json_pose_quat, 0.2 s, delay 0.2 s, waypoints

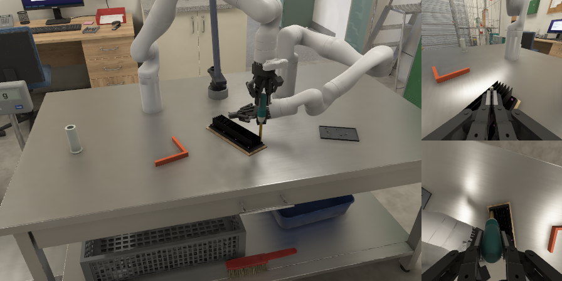R 484 52 206, -1 1 -100, 25 -97 -1, 31. L 358 -14 82, -41 -87 -27, -91 43 0, 2. Camera 1579 -364 778, -82 17 -54, 21 98 -2
{"right": {"position": [0.484, 0.052, 0.206], "rotation": [0.003, -0.992, -0.125, 0.003], "gripper": 0.031}, "left": {"position": [0.358, -0.014, 0.082], "rotation": [0.511, 0.428, -0.672, 0.323], "gripper": 0.002}}

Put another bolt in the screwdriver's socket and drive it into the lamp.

{"right": {"rotation": [0.004, -0.992, -0.124, 0.003], "gripper": 0.000}, "left": {"rotation": [0.509, 0.428, -0.675, 0.321], "gripper": 0.001}}
